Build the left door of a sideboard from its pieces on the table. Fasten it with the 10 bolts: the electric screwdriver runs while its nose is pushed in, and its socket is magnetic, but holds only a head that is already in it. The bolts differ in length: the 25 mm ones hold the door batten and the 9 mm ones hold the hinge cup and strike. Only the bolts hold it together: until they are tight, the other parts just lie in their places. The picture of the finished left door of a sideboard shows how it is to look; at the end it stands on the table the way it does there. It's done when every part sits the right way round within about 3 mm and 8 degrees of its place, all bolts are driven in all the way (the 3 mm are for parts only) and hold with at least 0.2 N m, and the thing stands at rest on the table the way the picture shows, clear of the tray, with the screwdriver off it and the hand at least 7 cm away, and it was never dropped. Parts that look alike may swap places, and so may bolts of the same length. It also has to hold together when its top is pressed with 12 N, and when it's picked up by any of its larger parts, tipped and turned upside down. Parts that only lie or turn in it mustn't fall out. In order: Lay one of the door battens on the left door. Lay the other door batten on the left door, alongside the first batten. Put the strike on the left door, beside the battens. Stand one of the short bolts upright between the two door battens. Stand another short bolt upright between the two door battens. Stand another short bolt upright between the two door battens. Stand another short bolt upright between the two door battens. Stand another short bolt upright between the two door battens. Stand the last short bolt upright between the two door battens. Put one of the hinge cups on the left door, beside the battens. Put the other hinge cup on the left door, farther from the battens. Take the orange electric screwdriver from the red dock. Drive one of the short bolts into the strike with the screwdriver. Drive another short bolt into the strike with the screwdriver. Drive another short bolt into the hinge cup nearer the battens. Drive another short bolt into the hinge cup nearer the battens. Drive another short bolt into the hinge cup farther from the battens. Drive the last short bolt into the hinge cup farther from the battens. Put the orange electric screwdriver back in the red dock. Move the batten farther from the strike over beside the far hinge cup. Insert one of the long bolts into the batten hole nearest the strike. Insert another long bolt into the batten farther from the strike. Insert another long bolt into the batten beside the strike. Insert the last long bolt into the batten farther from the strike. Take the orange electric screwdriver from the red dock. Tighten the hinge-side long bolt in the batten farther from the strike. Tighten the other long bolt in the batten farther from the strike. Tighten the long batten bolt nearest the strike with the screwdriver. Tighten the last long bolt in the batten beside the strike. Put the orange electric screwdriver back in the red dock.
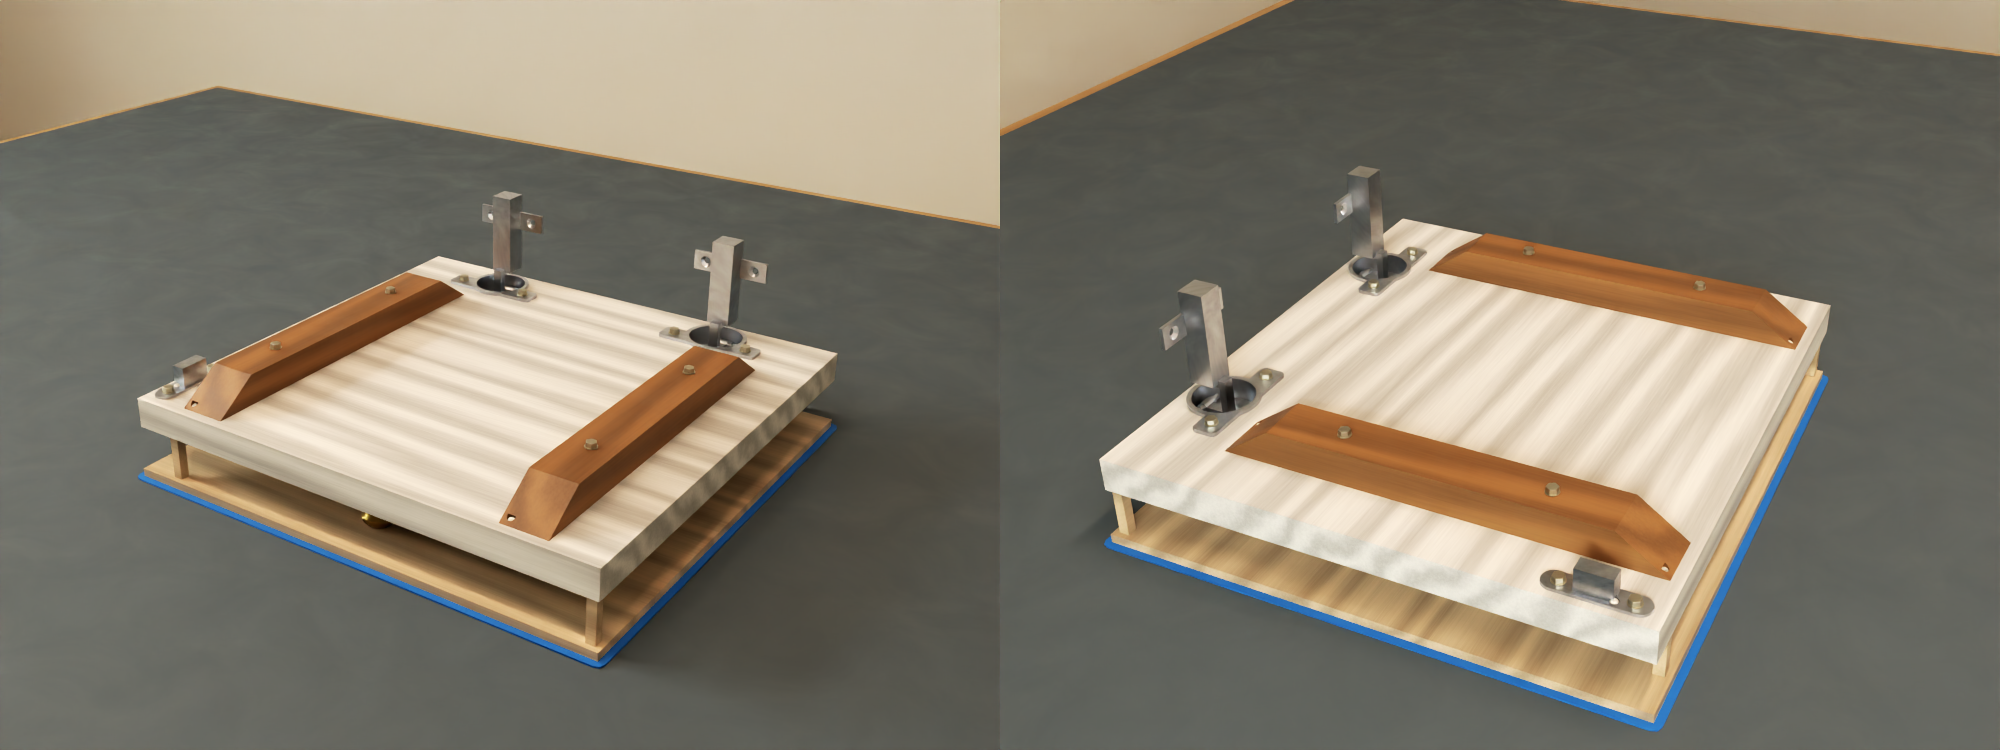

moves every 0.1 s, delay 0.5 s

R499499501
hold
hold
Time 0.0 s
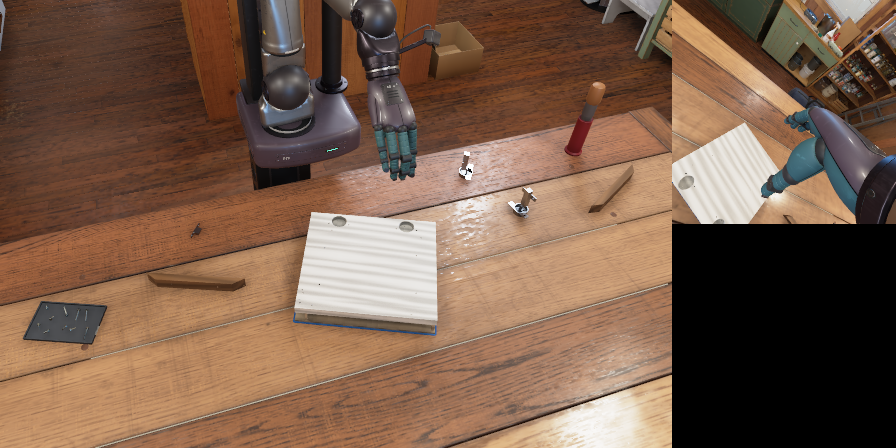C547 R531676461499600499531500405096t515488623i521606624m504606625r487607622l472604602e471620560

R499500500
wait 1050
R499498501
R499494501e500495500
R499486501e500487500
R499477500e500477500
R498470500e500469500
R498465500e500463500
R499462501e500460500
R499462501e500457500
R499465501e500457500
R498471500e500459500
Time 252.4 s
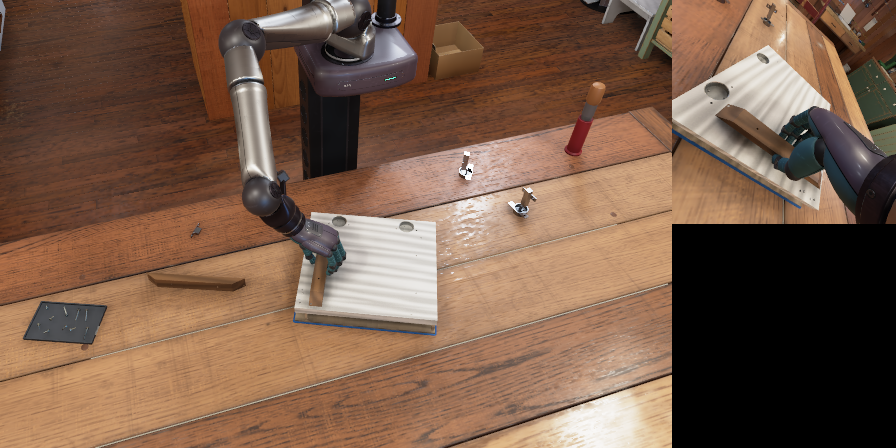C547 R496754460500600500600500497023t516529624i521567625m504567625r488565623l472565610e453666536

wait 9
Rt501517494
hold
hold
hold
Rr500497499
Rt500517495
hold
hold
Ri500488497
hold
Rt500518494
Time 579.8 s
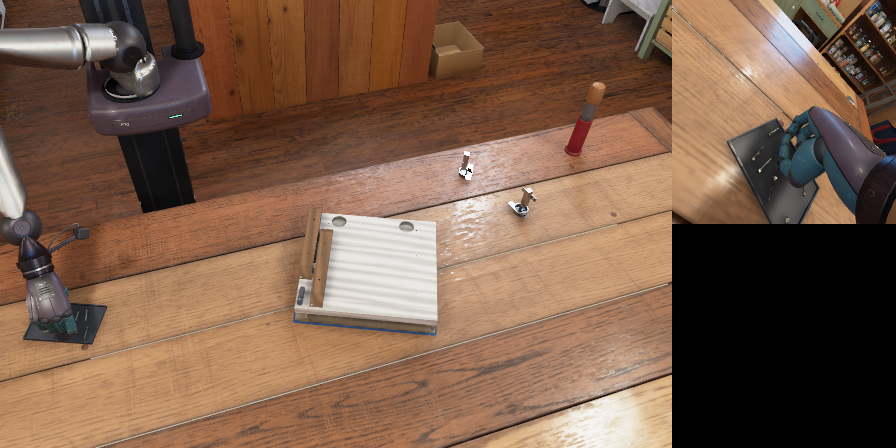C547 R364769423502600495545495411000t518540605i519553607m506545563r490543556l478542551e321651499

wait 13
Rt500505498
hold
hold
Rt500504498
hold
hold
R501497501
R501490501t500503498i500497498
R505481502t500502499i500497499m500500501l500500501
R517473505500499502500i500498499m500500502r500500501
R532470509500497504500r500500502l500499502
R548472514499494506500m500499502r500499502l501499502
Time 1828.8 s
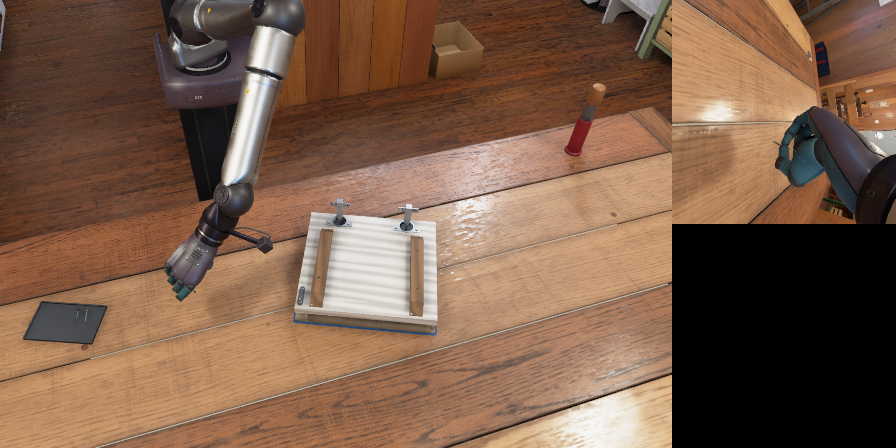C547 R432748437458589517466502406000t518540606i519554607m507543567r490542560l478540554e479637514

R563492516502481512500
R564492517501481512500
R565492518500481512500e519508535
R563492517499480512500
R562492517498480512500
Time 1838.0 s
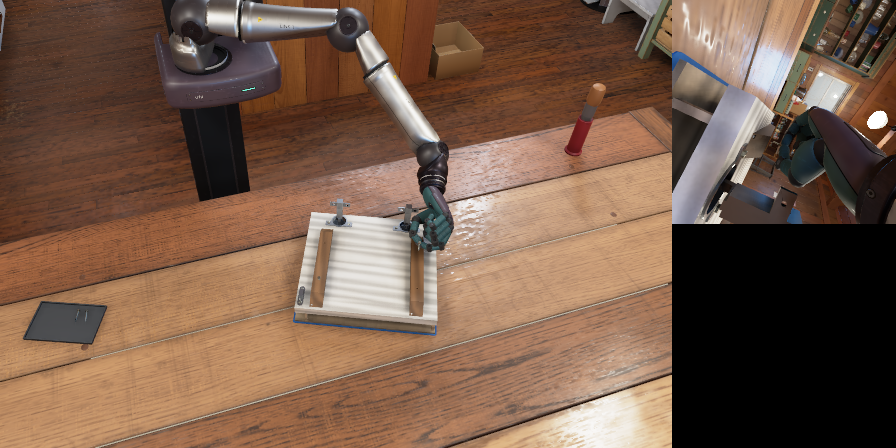C547 R549749465436531430574502433000t517541606i519553607m507543568r490542561l478540554e509675567

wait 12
Rt501501500
hold
hold
hold
hold
hold
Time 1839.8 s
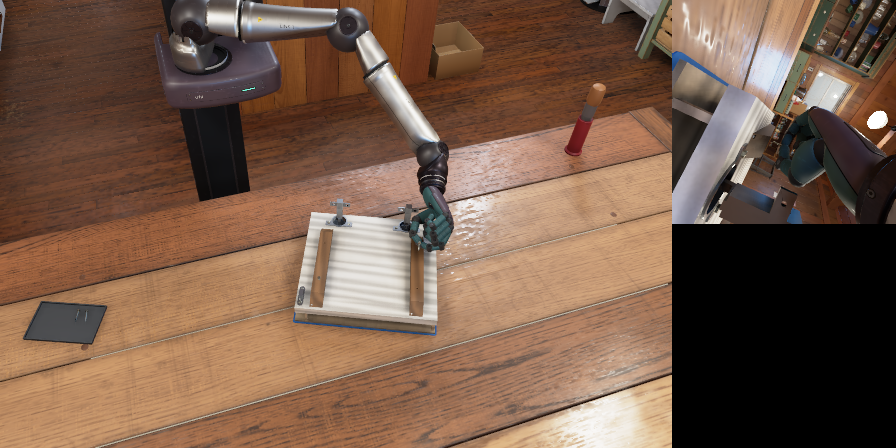C547 R549749465436531430574502433000t518541606i519553607m507543568r490542561l478540554e509675567

hold
hold
hold
Rt500501499
hold
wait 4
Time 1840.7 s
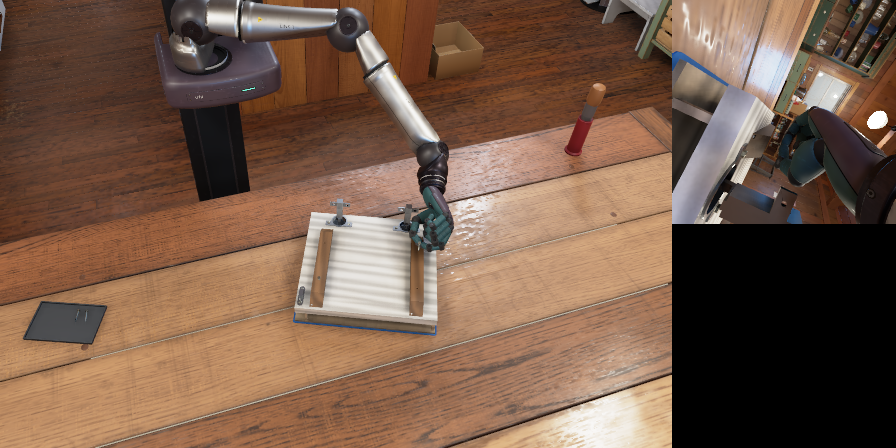C547 R549749465436531430574502433000t518541606i519553607m507543568r490542561l478540554e509675567

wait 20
R499500501
R498501501
R498501502
R497502502
hold
R498501501
hold
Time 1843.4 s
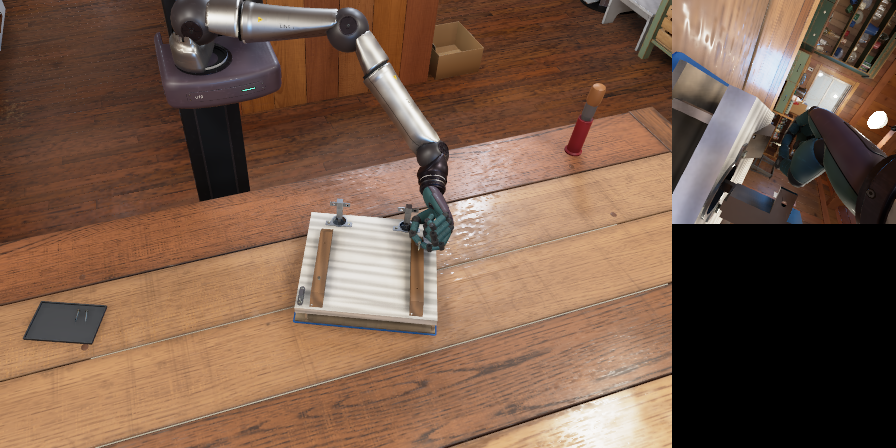C547 R549749465436531430574502433000t518541606i519553607m507543568r490542561l478540554e509675567

hold
hold
hold
hold
hold
hold
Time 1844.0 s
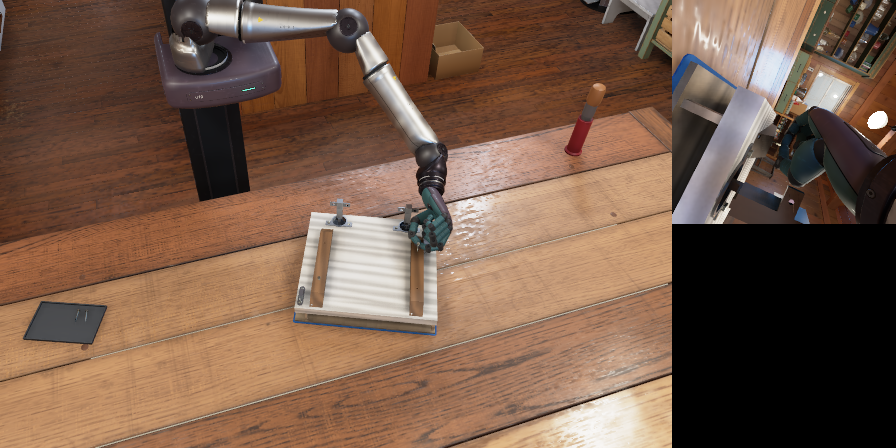C547 R549750466436531430574502433000t518541606i519553607m507543568r490542561l478540554e508676567

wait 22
Rt499501499
hold
hold
hold
hold
hold
hold
hold
hold
hold
hold
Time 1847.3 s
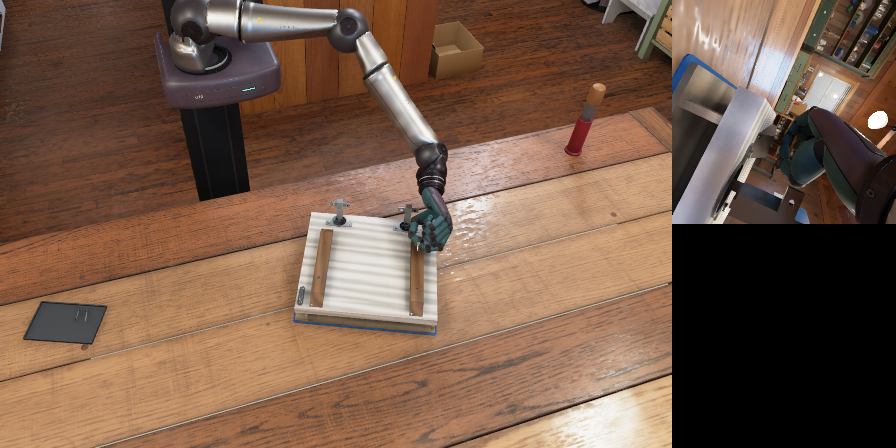C547 R549750466436531430574502433000t517540606i519553607m507543568r490542561l478540554e509676567

Rt501502500
hold
hold
hold
Rt500501499
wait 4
R499498502
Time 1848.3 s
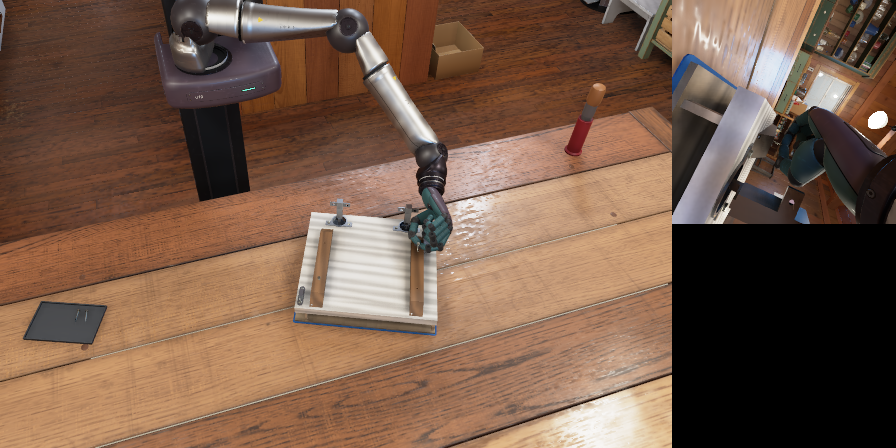C547 R549750466436531430574502433000t518541606i519554607m507543568r490542561l478540554e509676567

hold
hold
hold
hold
hold
hold
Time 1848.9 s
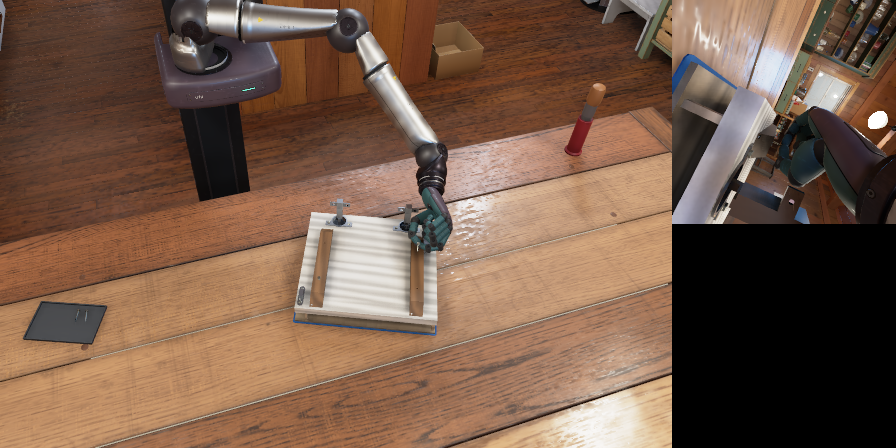C547 R549750466436531430574502433000t518541606i519553607m507543568r490542561l478540554e509675567

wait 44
R498500501
R498501501
R499502501
hold
hold
R499500501
hold
hold
R499498500
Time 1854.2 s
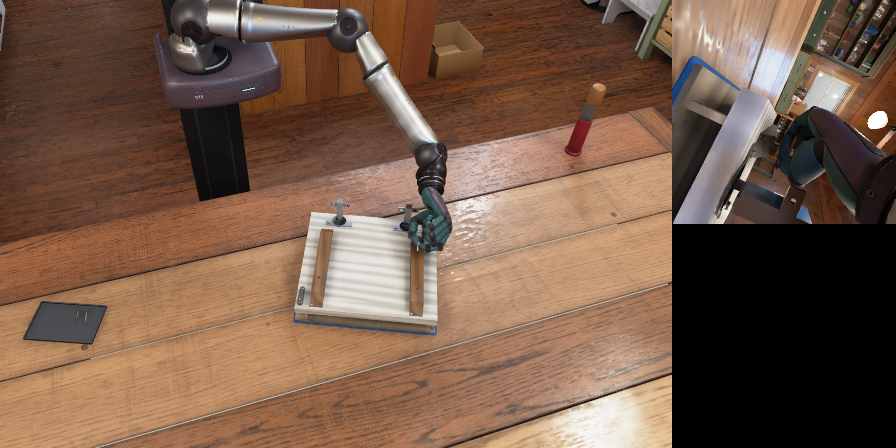C547 R549750466436531430574502433000t518541606i519553607m507543568r490542561l478540554e508676567

Rt500502499i500499500
R498498501
hold
R499500501
hold
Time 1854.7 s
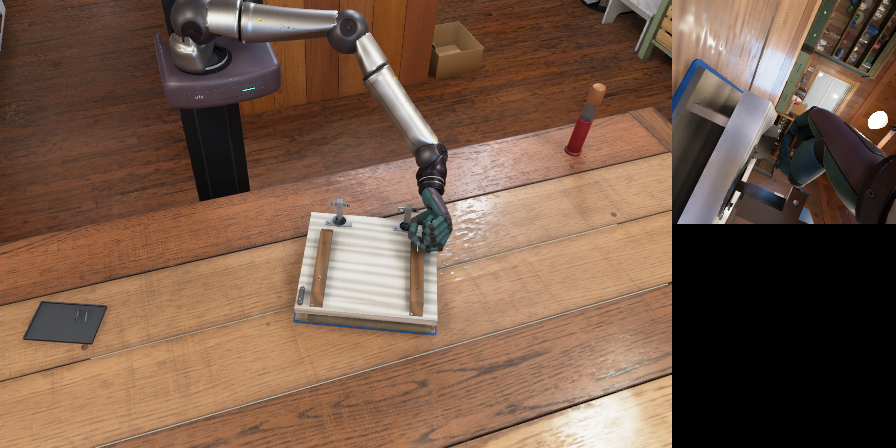C547 R549751466436531430574502433000t518540606i519553607m507543568r490542561l479540554e508676567

Ri500498499
hold
hold
hold
R499498501
